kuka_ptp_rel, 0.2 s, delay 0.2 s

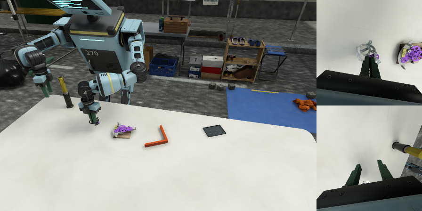R joints 106 23 -75 87 -98 102 -47, 540 -106 223, 0 0 -100, -95 -32 0, 48. L joints 94 27 -83 83 69 -88 51, 552 147 72, 4 5 -100, 9 99 6, 4. Torso joints 433. Base. Camera 1324 721 818, -79 -19 -59, -23 97 -1

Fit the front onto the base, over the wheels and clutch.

R: PTP_REL {A1 -0.08, A2 0.00, A3 -0.04, A4 -0.06, A5 -0.03, A6 -0.06, A7 -0.06}
L: PTP_REL {A1 -0.18, A2 4.71, A3 0.78, A4 1.76, A5 1.17, A6 0.11, A7 9.91}
L: GRIP(0.0)
